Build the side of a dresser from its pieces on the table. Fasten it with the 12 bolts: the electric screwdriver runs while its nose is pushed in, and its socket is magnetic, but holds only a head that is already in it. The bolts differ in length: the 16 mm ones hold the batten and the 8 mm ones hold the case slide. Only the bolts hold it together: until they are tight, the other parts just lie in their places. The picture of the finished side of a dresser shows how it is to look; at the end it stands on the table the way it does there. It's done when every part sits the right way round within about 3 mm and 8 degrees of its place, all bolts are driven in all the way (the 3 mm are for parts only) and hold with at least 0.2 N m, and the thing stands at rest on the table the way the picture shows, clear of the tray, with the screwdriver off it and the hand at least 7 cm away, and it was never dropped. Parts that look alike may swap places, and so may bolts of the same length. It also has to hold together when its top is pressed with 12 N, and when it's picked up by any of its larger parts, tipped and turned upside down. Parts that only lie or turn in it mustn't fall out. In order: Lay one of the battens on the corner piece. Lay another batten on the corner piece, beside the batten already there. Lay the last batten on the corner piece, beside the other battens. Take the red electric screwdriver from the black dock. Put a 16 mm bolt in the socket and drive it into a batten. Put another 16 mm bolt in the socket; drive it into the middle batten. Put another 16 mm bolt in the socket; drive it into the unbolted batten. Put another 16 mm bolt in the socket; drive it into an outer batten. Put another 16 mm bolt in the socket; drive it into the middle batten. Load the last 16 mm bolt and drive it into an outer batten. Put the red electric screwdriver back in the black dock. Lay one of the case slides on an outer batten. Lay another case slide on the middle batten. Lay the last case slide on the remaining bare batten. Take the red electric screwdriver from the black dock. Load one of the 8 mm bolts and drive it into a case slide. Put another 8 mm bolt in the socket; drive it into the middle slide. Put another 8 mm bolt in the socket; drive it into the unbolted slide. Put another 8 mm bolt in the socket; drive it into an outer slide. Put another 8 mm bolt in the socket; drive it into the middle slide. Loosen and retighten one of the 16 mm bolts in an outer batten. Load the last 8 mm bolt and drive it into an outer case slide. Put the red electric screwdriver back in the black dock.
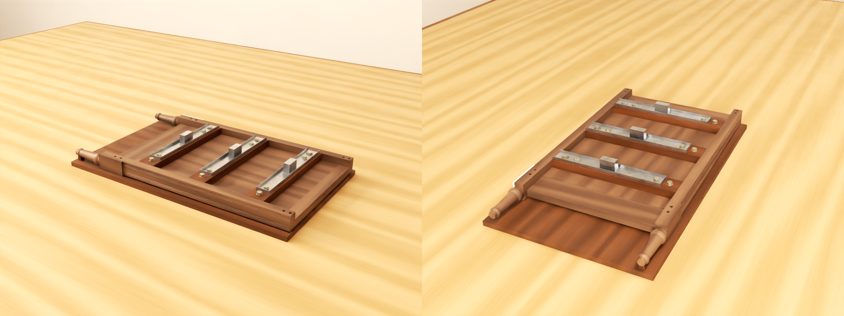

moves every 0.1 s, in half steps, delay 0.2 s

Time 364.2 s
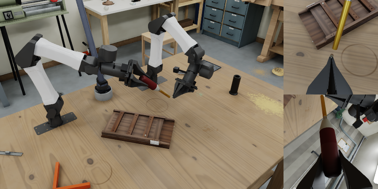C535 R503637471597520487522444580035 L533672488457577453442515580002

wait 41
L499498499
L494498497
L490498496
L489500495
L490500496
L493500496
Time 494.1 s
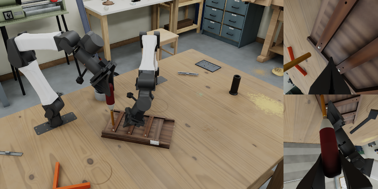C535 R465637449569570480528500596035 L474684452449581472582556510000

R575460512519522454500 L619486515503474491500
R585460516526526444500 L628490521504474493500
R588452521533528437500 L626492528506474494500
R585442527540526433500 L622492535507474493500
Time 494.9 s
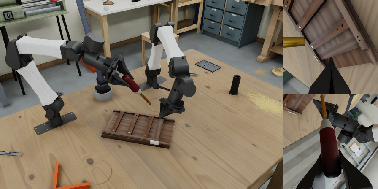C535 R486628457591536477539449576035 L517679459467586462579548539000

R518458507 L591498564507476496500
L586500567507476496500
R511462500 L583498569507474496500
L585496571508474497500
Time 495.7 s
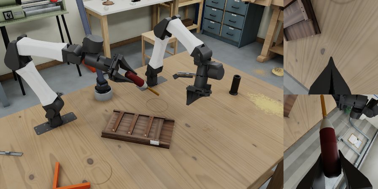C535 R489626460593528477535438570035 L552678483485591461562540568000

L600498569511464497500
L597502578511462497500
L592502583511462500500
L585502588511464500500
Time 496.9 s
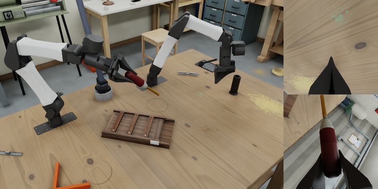C535 R489626460593528477535438570035 L598678532509597479502521598000

L540508611510466504507
L538512613509466506503
L533512613509468506500
L524508616507468507504
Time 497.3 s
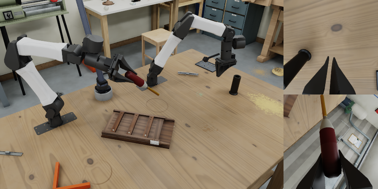C535 R489626460593528477535438570035 L606680553510599487479515597004

L515510620509466508500
L503512623509464508503
L493514625507466507500
L488514622507468507500
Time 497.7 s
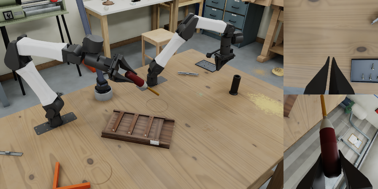C535 R489626460593528477535438570035 L611682575507600494458508590010

L483516612507470507500
L480520595504474507500
L480524570503482506500
L482528547501488504505
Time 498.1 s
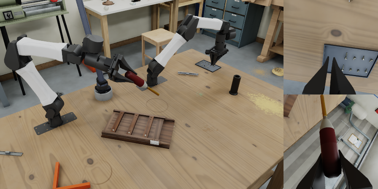C535 R489626460593528477535438570035 L609685597503600500440502580010

L489524526
L493520513501498501497
hold
L499506501500500500500
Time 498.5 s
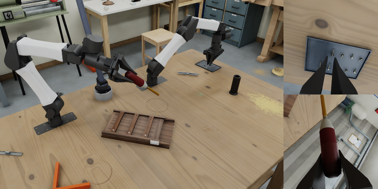C535 R489626460593528477535438570035 L606690605501600500435500576014

hold
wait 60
L500504500
L500508500
L500510503
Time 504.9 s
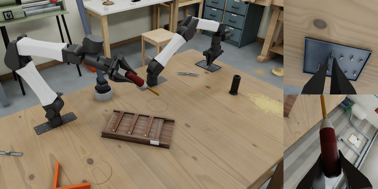C535 R489626460593528477535438570035 L606691605501600501435500576012

L501508501
L500508500
L499510501
hold
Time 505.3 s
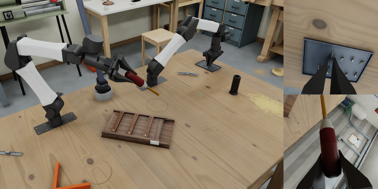C535 R489626460593528477535438570035 L606693605501600501435500576012

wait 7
L501500501
L500498503
hold
L500500500
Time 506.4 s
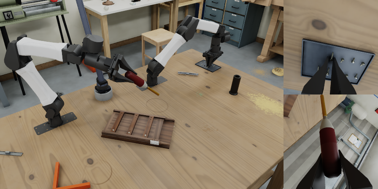C535 R489626460593528477535438570035 L605694605501600501435500576012

L500500500500500500497
hold
hold
L500500500500500500497
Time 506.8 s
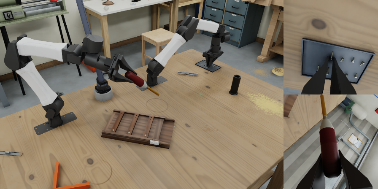C535 R489626460593528477535438570035 L606694606501600501435500576008

hold
hold
hold
L500500500500500500508
hold
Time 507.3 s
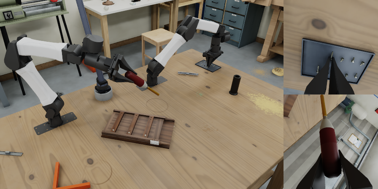C535 R489626460593528477535438570035 L606694606501600501435500576006

hold
hold
L500500500500500500508
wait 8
L500494500
L500488500500506500500
L501484499500526500500
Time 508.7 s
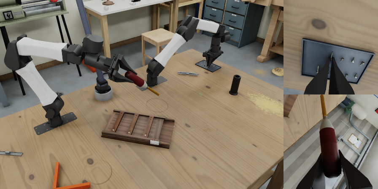C535 R489626460593528477535438570035 L605694606501600501435500576006

L500486497500550503500
L501490496500580503500
L503496494500602503500
L504498496500612503500
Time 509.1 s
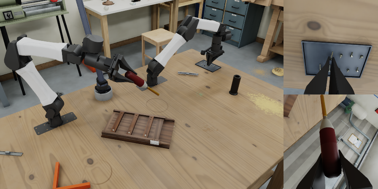C535 R489626460593528477535438570035 L605691606501600501452500588006

L506500494500616503500
L506500494500616503500
L504502493500614503500
L504504493500604503500
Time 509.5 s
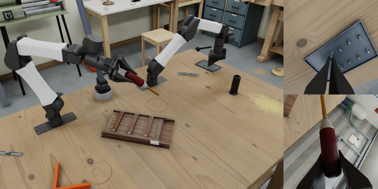C535 R489626460593528477535438570035 L606691605502600500524499597006

L503508491500586503500
L503512494500556503500
L501514499500526500500
L501510499
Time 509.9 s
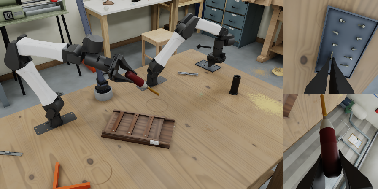C535 R489626460593528477535438570035 L606692603501600500577499564006

hold
hold
L501502499500500500515
L501500499500500500505
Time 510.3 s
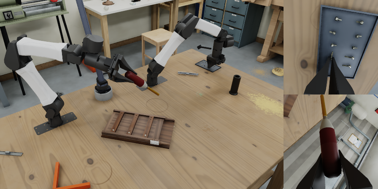C535 R489626460593528477535438570035 L606694603502600500581499559006

hold
L500500500500500500497
hold
L501502499500500500497
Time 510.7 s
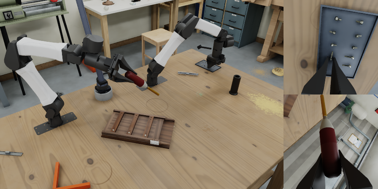C535 R489626460593528477535438570035 L606694603502600500581499559011

L500502500500500500497
hold
L501502499500500500497
hold
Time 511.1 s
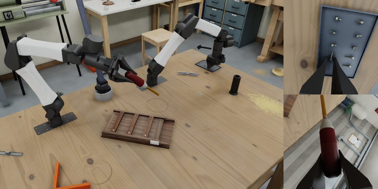C535 R489626460593528477535438570035 L606694603502600500581499559015

hold
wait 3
L500500500500500500503
hold
L500500500500500500497
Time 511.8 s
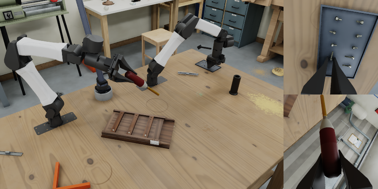C535 R489626460593528477535438570035 L606694603502600500581499559013

hold
hold
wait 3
L501500499500500500503
hold
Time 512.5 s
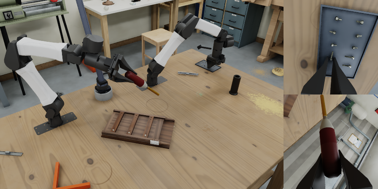C535 R489626460593528477535438570035 L606694603502600500581499559012

L500500500500500500497
hold
L500502500
hold
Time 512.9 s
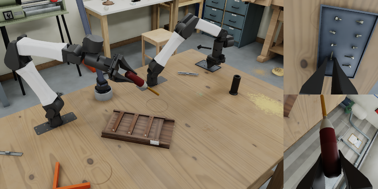C535 R489626460593528477535438570035 L607694603502600500581498559011

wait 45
L500498500
L501494499
L499488499500496500500
L496482499500488500500
L490480496501472499500
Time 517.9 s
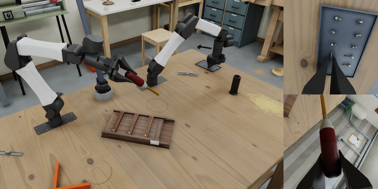C535 R489626460593528477535438570035 L607693603502600500581499559011

L482480496500450497500
L473484493500426497500
L467490491500404497500
L469496486500390497500
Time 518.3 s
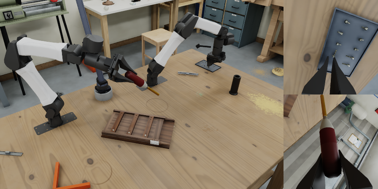C535 R489626460593528477535438570035 L604690602502600500565499576011

L474498483499384496500
L483498483500384494500
L488496483500384497500
L497498486500386497500
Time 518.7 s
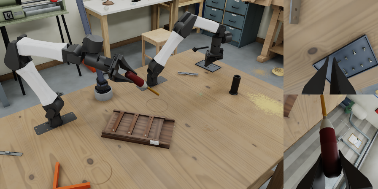C535 R489626460593528477535438570035 L599689599502600500500500600011

L501498490500390497500
L507500493500390497500
L513500498500388497500
L518500504501386496500
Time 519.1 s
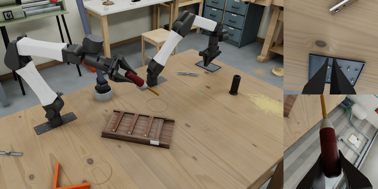C535 R489626460593528477535438570035 L599688597501600500432500573011

L523498511501386496500
L521500518501386496500
L523502525501390496500
L519506527500404497500
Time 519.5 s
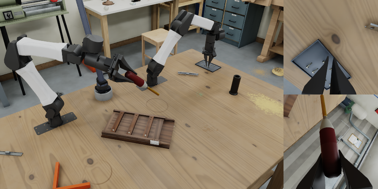C535 R489626460593528477535438570035 L602688598500600500400500507011

L513508527500422497500
L506510523500448497500
L502510516500472497500
L500508508500488500500
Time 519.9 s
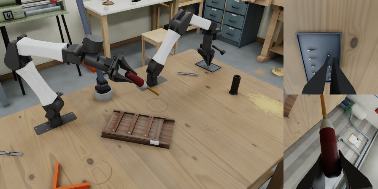C535 R489626460593528477535438570035 L605689603500600500413500450011

hold
hold
hold
hold
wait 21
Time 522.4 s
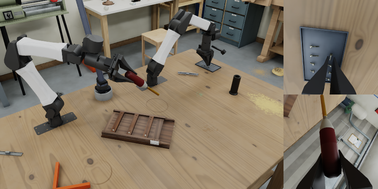C535 R489626460593528477535438570035 L605691604500600500418500443011

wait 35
L499504501
L497510506
L496516507
L497514506
L500512503
L501510501
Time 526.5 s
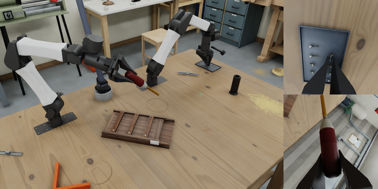C535 R489626460593528477535438570035 L605692605500600500418500443011

L500508503
hold
hold
hold
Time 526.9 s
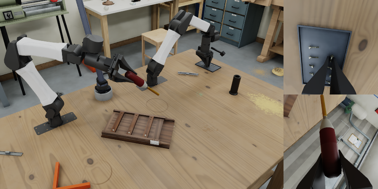C535 R489626460593528477535438570035 L605694605500600500418500443011

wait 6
L499500501
L499500501500500500497
L500502500500500500508
L500502500500500500497
L497500500500500500497
L500500500500500500497
hold
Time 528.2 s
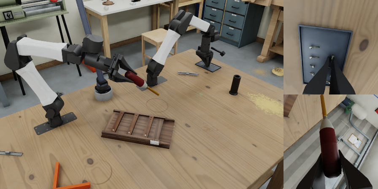C535 R489626460593528477535438570035 L605694605500600500418500443002

hold
L499500501500500500508
hold
L500502500
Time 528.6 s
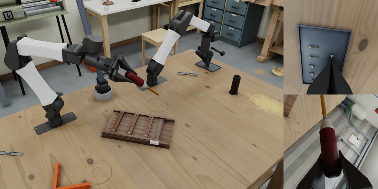C535 R489626460593528477535438570035 L605694605501600500418500443002

L500502500500500500508
hold
hold
hold
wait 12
